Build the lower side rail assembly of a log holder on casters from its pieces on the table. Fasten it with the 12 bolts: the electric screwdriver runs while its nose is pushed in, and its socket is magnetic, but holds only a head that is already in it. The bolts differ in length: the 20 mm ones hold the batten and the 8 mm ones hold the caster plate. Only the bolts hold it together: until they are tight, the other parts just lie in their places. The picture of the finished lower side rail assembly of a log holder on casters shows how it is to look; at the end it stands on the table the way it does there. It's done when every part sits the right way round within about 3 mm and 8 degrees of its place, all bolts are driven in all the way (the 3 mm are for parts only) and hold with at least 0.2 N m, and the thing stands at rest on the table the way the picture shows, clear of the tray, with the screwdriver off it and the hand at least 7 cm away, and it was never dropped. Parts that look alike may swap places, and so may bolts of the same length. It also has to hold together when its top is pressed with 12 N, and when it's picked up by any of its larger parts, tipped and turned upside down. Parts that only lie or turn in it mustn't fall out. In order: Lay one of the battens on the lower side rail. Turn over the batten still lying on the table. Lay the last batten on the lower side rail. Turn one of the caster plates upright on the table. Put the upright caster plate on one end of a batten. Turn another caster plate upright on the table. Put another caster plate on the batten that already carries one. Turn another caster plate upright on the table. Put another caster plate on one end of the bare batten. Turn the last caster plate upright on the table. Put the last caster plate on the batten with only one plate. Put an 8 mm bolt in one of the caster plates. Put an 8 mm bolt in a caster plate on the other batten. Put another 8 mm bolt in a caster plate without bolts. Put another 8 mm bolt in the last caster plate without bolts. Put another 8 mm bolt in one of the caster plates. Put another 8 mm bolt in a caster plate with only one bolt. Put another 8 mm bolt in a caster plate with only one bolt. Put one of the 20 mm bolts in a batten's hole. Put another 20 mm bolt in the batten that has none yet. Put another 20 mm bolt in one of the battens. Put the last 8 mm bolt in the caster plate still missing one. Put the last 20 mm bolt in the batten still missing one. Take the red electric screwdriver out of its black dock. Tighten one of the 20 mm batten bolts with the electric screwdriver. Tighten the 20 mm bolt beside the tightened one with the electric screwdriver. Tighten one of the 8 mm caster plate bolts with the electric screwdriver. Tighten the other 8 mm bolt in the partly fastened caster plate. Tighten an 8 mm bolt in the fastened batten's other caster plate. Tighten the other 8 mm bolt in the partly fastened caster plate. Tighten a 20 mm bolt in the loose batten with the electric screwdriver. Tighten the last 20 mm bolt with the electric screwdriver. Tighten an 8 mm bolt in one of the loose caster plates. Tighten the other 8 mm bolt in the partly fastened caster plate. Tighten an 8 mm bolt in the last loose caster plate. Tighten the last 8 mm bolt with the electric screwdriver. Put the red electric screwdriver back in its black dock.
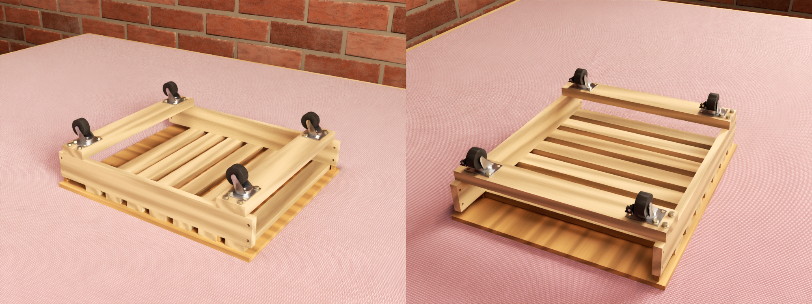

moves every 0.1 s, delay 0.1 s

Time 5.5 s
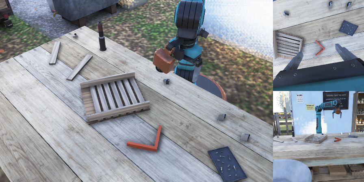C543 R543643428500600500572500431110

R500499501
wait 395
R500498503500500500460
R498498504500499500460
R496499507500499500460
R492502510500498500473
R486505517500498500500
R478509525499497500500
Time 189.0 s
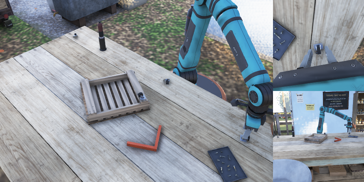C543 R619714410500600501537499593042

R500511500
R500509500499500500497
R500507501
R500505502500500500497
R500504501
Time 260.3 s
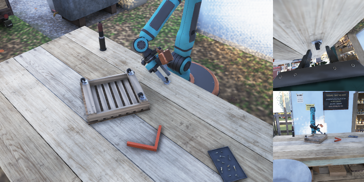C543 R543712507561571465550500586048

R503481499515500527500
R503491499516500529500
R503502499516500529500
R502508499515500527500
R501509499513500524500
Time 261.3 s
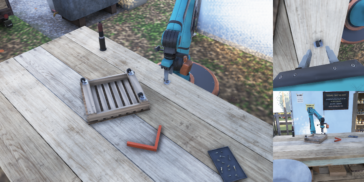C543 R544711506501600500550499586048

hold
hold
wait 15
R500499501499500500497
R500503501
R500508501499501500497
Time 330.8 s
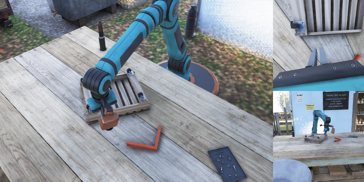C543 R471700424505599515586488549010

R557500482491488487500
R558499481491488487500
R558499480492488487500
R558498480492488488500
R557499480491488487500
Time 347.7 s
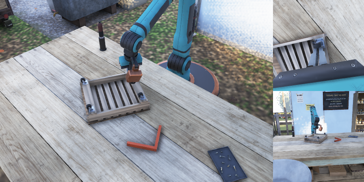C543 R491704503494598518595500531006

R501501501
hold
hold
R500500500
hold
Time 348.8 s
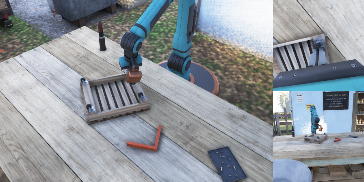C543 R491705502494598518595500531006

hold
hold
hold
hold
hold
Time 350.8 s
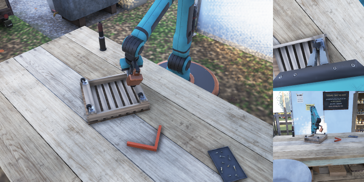C543 R491705502491596528595500531010

R501498499
R501496498
R501493497
R502491497
R502491497
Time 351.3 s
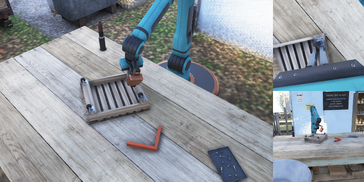C543 R491703501491596528595500531010

R502493497
R501495498
hold
hold
hold
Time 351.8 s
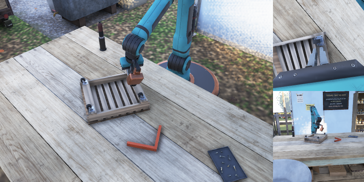C543 R491701500491596528595500531010

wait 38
R501496501
R502493500500500499500
R504490497499499498500
R507491491498497497500
R516494481496494495500
R526499470495492492500
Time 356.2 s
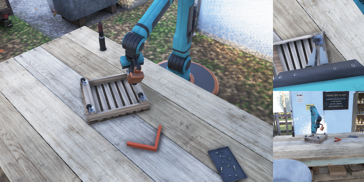C543 R493698498493596526594498533010

R534502461494489490500
R538503455493488489500
R540502453493488488500
R540502453493488488500
R540501452492488487500
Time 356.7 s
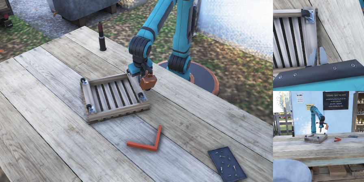C543 R509699479504599517586488549010

R541500452492488487500
R541500451492488487500
R541499451492487488500
R541499451492487488500
R541499451492487488500
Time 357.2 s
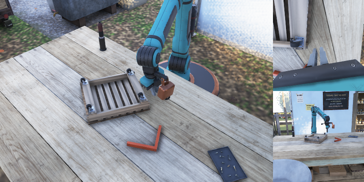C543 R527700456520598508571480567010

R542500451492488487500
R541500451492488487500
R541500452492488487500
R540500451492488488500
R540500452492488488500
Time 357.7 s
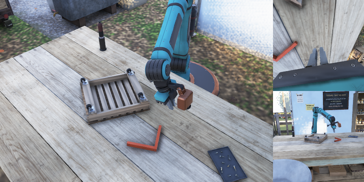C543 R545700433537593502552477582010

R540500452493488488500
R541499453493487487500
R541500453492487487500
R540501452492488487500
R540503452492488487500
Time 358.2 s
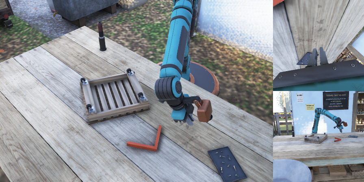C543 R563701411553585501530479593010

R541506452493488487500
R541510453492487488500
R539514456492488488500
R535518460492488488500
R528518467493488487500
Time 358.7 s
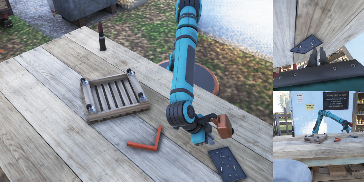C543 R581706389567574504508487599010

R521516474493488487500
R515513482493489488500
R510511489494490490500
R506508494495492493500
R503507498497495495500
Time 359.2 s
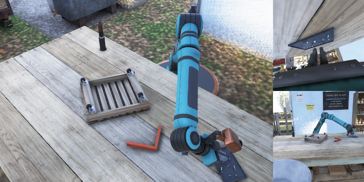C543 R590713379578562510489497599010

R501505500
R500504501
hold
R500500501
hold
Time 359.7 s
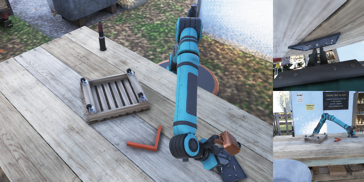C543 R590716378580559512486500599010

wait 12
R500500501
R500502501500499500500
R500503501
R500503501
R500502501
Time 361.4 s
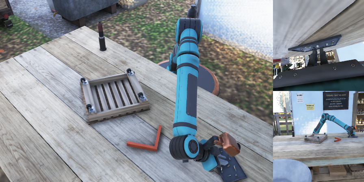C543 R590717378580559512485499599010

R500502501
R500501501
R500500501
R500500502
hold
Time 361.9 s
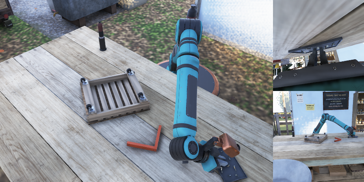C543 R590718378580559512485500599010

hold
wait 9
R500498501500500500497
hold
hold
hold
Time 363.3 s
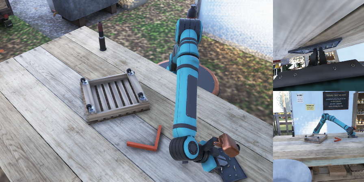C543 R590719378580559512485499599007

R500499501500500500497
hold
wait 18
R500497501
R500494501
R498491503500501500500
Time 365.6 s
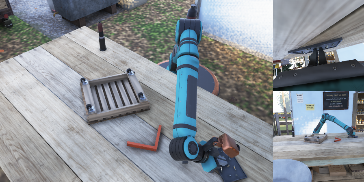C543 R590718378580559513485499599006

R494487505500502501500
R485484510501504503500
R475480516503506505500
R464477524504508507500
R455476530505510509500
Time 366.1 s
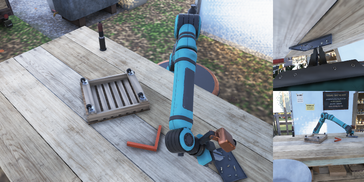C543 R582711383577563509492495600006

R451479533505511509500
R448482533506512509500
R447487533506511510500
R446490534506511510500
R446492535505511510500
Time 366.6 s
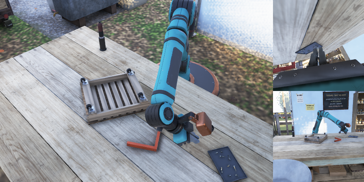C543 R558704398568573502512487598006

R446493535505511510500
R446495534505511510500
R446496534506511510500
R446497535506511510500
R447497535506511510500
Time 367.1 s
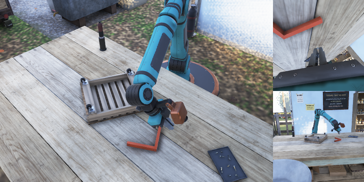C543 R534703414557582497531481593006

R447497535506511510500
R447497535506511510500
R446497535505511510500
R445496536505511510500
R445496535506512510500
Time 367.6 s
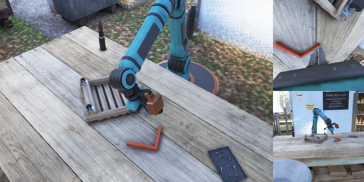C543 R509702430544590496550479584006

R445496535506512510500
R446496534506511510500
R446497534506511510500
R446498534506511510500
R446498535506511510500
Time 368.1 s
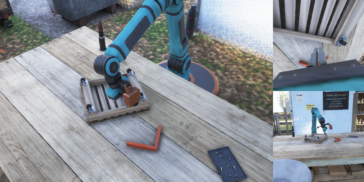C543 R485701446530595498568481571006

R447497536506511510500
R447496535506511510500
R446495535506511510500
R446494534506511510500
R446494534506511510500
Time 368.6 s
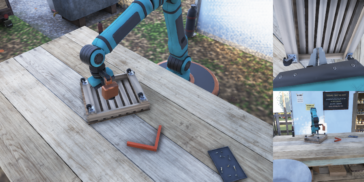C543 R460699462516599503582485556006

R447493533506511510500
R448493532506511510500
R452493529505511510500
R459496526505511510500
R468499521505510509500
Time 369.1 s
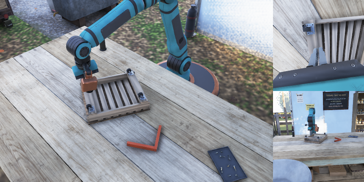C543 R438697476502600509592494539006

R479502515505508507500
R487506510504506506500
R494508507
R498508505501502502500
R500506503
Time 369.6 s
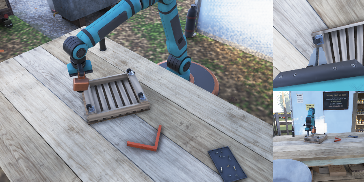C543 R431700481496599515595499531006

R500504502
R500502501
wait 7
R501499501
hold
hold
hold
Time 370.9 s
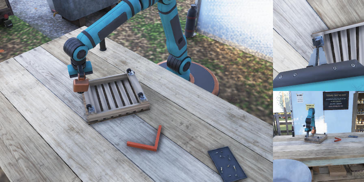C543 R431702482496599515595499530006

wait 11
R501499501
R500500503
R500501505
R499502505
R500501504
R500501502
R501500501
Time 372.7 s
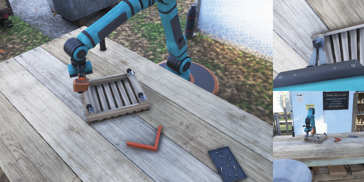C543 R431703484496599515595499530006

R501500501
R501500501
R501500501
hold
hold
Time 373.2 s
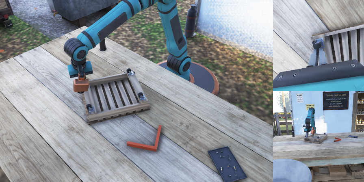C543 R431703484496599515595499530006

R501499500
hold
hold
hold
hold
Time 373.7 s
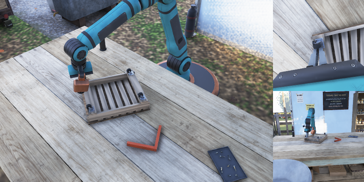C543 R431703484496599515595499530006

hold
hold
hold
hold
hold
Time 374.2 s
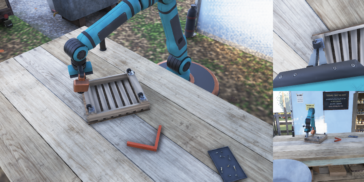C543 R431703484496599515595499530006

R501500500
hold
hold
hold
R501500501
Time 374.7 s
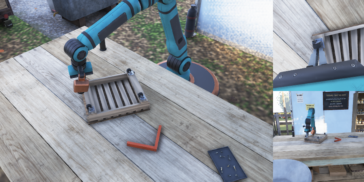C543 R431704484496599515595499530006

hold
hold
R501500500
hold
R501500500
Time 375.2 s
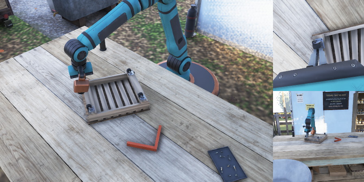C543 R431704484496599515595499530006

R501501500
hold
hold
R501500500
hold
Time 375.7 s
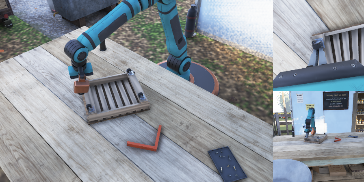C543 R431705483496599515595499530006

hold
hold
hold
hold
hold
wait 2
